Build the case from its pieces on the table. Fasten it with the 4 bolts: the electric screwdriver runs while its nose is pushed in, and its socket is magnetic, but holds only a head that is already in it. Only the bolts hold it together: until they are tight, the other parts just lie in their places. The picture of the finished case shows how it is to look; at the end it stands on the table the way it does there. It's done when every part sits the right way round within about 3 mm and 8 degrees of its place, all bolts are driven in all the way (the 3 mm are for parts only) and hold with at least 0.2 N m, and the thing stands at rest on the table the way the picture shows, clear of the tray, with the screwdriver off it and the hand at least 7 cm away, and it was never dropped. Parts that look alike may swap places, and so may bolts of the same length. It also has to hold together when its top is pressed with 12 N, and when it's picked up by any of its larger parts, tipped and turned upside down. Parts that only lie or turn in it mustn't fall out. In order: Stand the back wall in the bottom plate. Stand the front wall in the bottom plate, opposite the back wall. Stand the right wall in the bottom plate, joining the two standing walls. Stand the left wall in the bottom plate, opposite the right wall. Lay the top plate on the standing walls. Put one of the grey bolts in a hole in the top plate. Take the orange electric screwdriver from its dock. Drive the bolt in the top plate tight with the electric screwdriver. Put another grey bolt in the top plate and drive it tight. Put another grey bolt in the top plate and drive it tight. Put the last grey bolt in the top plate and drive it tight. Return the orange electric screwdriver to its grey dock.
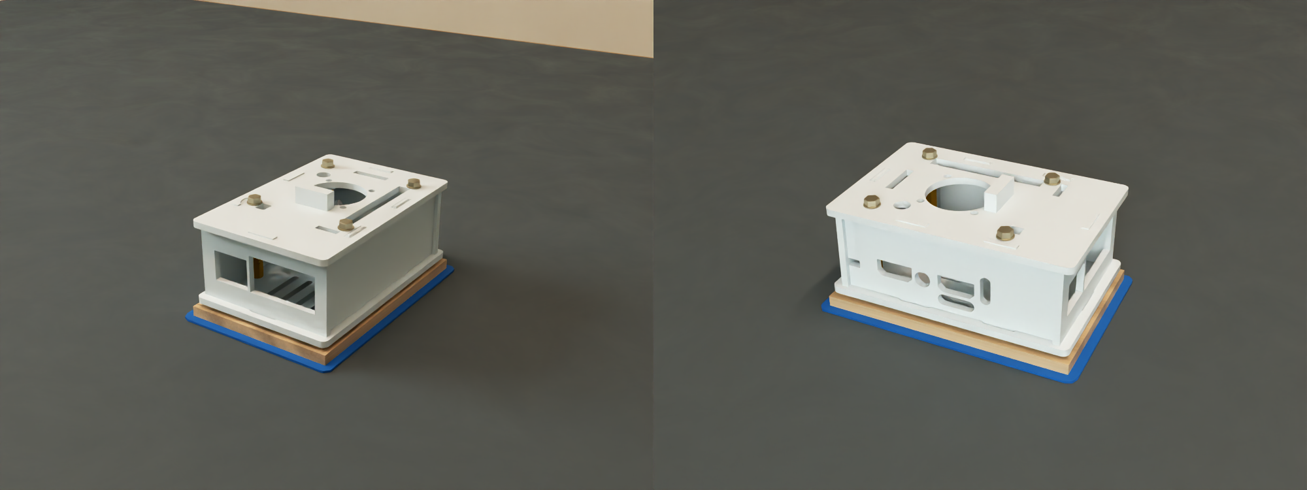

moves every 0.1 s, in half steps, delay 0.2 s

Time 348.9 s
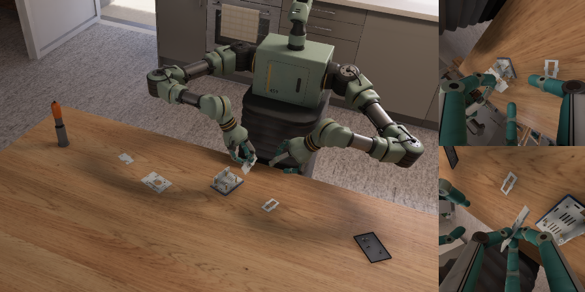C538 R538757564549586488436545563000t500492646i507506644m496506645e455707613 L569751552448583521575556465061t500539641i534481641m467480641e669716543

R494506487554594519500 L616502457473506439500
R495506489551594521500 L605504459476506444500
R493506490548596520500 L586504466480506453500
R492506488545598523500 L568502473484504462500
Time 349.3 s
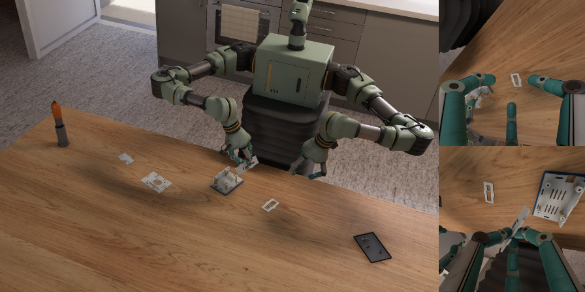C538 R537758562538592495472517594000t500492646i507506644m496506645e460705607 L588753545477597509586524456061t500539641i534481641m467480641e671704543

R493508490541598525500 L546500483489504474500
R492508488538600527500 L531498489492502481500
R493508490535600530500
R493508490532600529500
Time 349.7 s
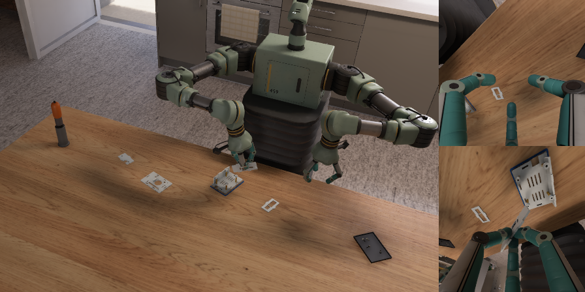C538 R536760560527596500514495599000t500492646i507506644m496506645e464703602 L599754540495600502588505453061t500539641i534481641m467480641e672700543

R493508490529600531500 L504498502
R492508488525602534500
R492508488522602536500
R492508488519602538500
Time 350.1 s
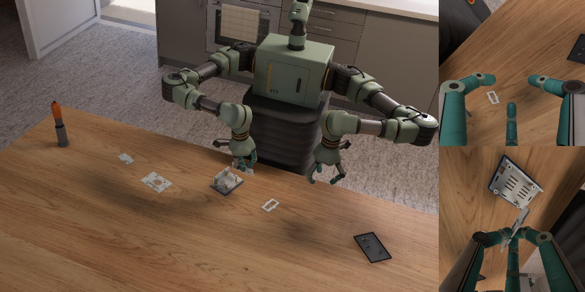C538 R534762558513599508568485572000t500492646i507506644m496506645e471701595 L601754539500600500588500452061t500539641i534481641m467480641e671699543

R493508490514602539500
R493508490511600541500
R493508490507600542500
R494510487503600544500
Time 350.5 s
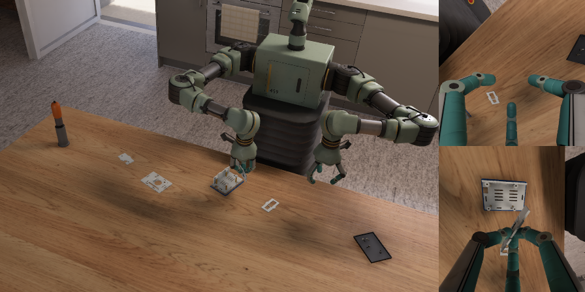C538 R533763556500599515597496525000t500492646i507506644m496506645e478700590 L601754539500600500588500452061t500539641i534481641m467480641e671699543

R495510489501598543500
R495510489498592543500
R494508492497578538500
R495504493495564532500
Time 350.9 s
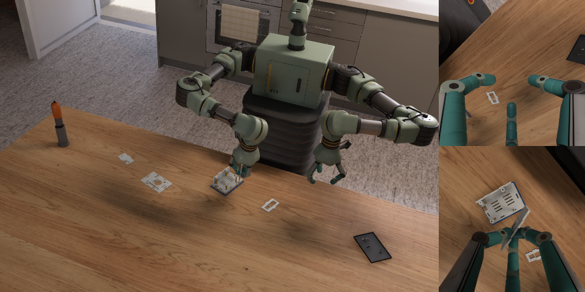C538 R532765555489597520597515480000t500492646i507506644m496506645e483700587 L601754539500600500588500452061t500539641i534481641m467480641e671699543

R495502496497546524500
R497500499497530517500
R498500501498518508500
hold
